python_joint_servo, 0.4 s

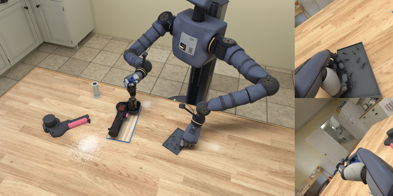R joints 54 16 -60 103 -14 -51 146, 632 89 262, 50 87 -3, 87 -49 7, 0, tips 36 64 102, 20 39 69, 6 37 69, -9 33 68, -22 31 67. L joints 93 72 -116 110 48 -48 85, 530 351 -1, 1 -20 -98, -92 -38 6, 6, tips 18 -32 107, 18 -62 108, 6 -43 74, -10 -40 66, -22 -39 59. Torso joints 576. Base. Camera 1151 725 1016, -49 -52 -70, -73 69 0
right.servo_j([0.941, 0.277, -1.041, 1.804, -0.244, -0.896, 2.555])
right.gripper.move(0.000)
right.move_thumb(0.036, 0.064, 0.102)
right.move_index(0.020, 0.039, 0.069)
right.move_middle(0.006, 0.037, 0.069)
right.move_ring(-0.009, 0.033, 0.068)
right.move_little(-0.022, 0.031, 0.067)
left.servo_j([1.615, 1.251, -2.019, 1.927, 0.842, -0.843, 1.482])
left.gripper.move(0.006)
left.move_thumb(0.018, -0.032, 0.107)
left.move_index(0.018, -0.062, 0.108)
left.move_middle(0.006, -0.043, 0.074)
left.move_ring(-0.010, -0.040, 0.066)
left.move_little(-0.022, -0.039, 0.059)
torso.move(0.576)
base.move(0.000, 0.000, 0.000)

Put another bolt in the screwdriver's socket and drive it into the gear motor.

right.servo_j([0.947, 0.279, -1.043, 1.805, -0.231, -0.902, 2.547])
right.move_thumb(0.034, 0.074, 0.097)
right.move_index(0.020, 0.045, 0.051)
right.move_middle(0.005, 0.044, 0.051)
right.move_ring(-0.010, 0.040, 0.047)
right.move_little(-0.022, 0.039, 0.045)
left.servo_j([1.601, 1.248, -2.020, 1.918, 0.833, -0.827, 1.490])
left.move_index(0.018, -0.063, 0.108)
left.move_middle(0.006, -0.044, 0.073)
left.move_little(-0.021, -0.039, 0.059)
